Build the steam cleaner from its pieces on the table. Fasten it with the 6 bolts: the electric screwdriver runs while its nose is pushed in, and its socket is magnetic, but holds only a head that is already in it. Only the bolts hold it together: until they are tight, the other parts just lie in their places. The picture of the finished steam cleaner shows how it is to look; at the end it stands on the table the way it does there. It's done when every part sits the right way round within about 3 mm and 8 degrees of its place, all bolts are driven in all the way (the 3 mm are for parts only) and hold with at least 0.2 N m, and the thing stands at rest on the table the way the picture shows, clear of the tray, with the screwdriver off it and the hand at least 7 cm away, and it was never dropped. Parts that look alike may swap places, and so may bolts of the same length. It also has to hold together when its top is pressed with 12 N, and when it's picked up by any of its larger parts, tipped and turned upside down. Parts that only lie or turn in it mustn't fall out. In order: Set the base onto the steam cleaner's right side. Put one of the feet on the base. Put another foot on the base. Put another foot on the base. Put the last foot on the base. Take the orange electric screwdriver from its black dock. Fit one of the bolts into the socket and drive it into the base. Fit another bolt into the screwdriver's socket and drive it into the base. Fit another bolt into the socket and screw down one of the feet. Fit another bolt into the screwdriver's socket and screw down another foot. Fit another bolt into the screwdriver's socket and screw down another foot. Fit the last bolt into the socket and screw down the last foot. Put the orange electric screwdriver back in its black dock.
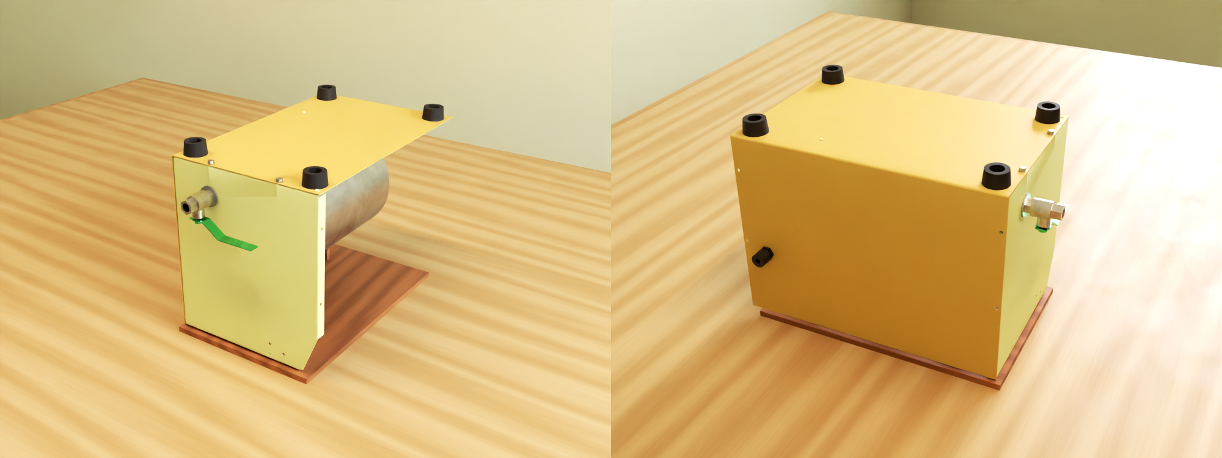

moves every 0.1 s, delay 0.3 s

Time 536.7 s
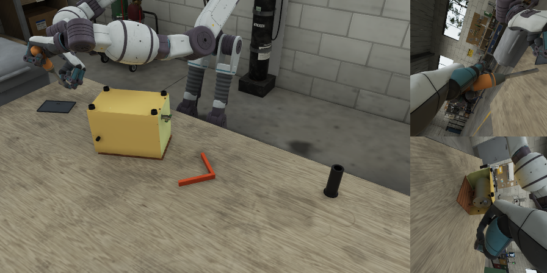C536 R360671579471576442585491447000t524550633i528565634m509555583e354631733 L351628532439574472571537440000t585383598i531461587m507460573e493624584

R478530524512524485500
R477529522512525485500
R477529521512526486500
R477528520511526487500
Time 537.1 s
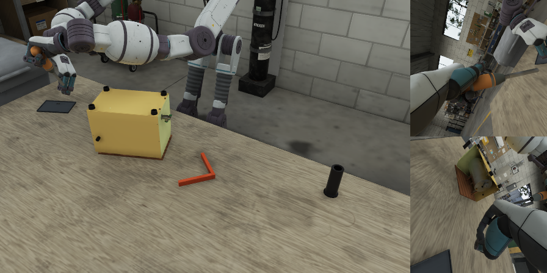C536 R350684591477592468558487420000t524550633i528565634m509555583e354631739 L351628532439574472571537440000t585383598i531461587m507460573e493624584

R480526519510524488500
R484520515507519491500
R489512510505513495500e500500502
R495505505502506498500
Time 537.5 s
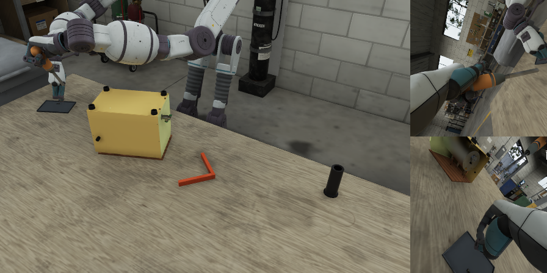C536 R340697601491599491521494403000t524550633i528565634m509555583e356633741 L351628532439574472571537441000t585383598i531461587m507460573e493624584

hold
hold
hold
Rt501502499
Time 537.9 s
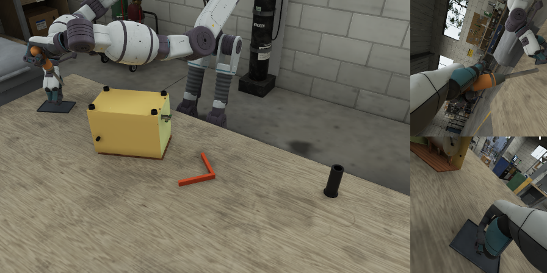C536 R336703606500600500501500400000t524550633i528565634m509555583e356633742 L351629532439574472571537441000t585383598i531461587m507460573e493624584

hold
R500504500
R499509500
R500513501
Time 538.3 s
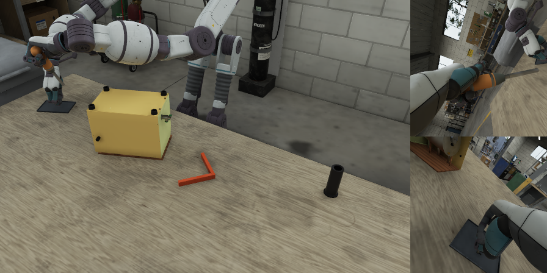C536 R336703606500600500501500400000t524550633i528565635m509555583e356633742 L351628532439574472571537441000t585383598i531461587m507460573e493624584

R500513500
R500509500
R500504500
R500501501t500501500i500499500
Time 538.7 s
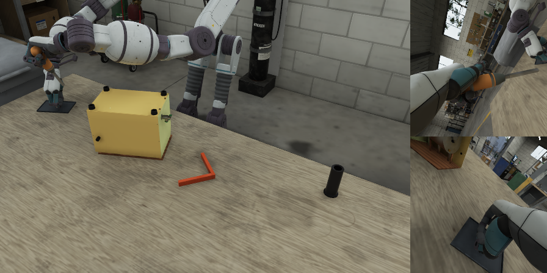C536 R336707606500600500501500400000t524550633i528565635m509555583e357635741 L351629532439574472571537441000t585383598i531461587m507460573e493624584

Rt500499500i500501500
hold
Rt500499500i500501500
Rt500498500i500501500
